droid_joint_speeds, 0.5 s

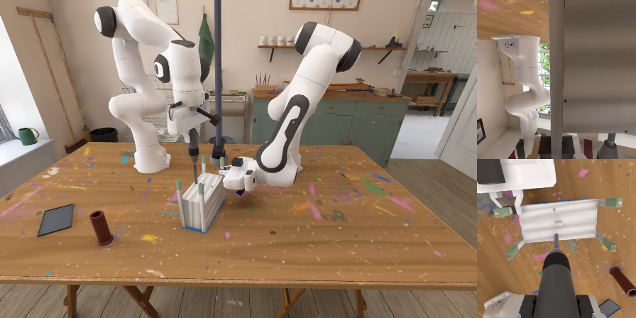R joints 38 -14 4 137 1 57 -28, 399 -51 315, 0 1 -100, 94 -35 0, 35. L joints -30 27 48 151 85 65 12, 332 48 144, -27 -96 -9, 96 -27 0, 8. Camera 1107 108 591, -89 0 -45, -1 100 1

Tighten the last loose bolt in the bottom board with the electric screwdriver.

[0.00, 0.01, 0.00, 0.00, 0.00, 0.00, 0.02, 1.00, 0.00, 0.01, 0.00, 0.00, 0.00, 0.00, 0.00, 1.00]
